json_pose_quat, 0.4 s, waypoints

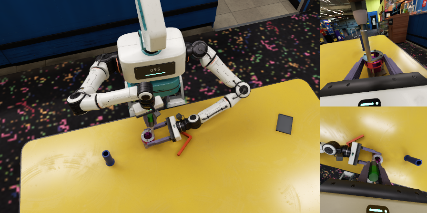R 376 -62 217, 1 1 -100, 22 -97 -1, 28. L 368 -88 55, 6 -97 -22, -100 -6 0, 72. Base. Camera 1045 -69 1379, -54 5 -84, 16 99 -5
{"right": {"position": [0.376, -0.062, 0.217], "rotation": [0.005, -0.994, -0.112, -0.006], "gripper": 0.028}, "left": {"position": [0.368, -0.088, 0.055], "rotation": [0.427, 0.569, -0.536, 0.455], "gripper": 0.072}, "base": [0.000, 0.000, 0.000]}

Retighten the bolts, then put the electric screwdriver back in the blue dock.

{"right": {"position": [0.376, -0.063, 0.213], "rotation": [0.001, -0.994, -0.111, -0.002], "gripper": 0.018}, "left": {"position": [0.368, -0.087, 0.054], "rotation": [0.426, 0.570, -0.536, 0.455], "gripper": 0.066}}
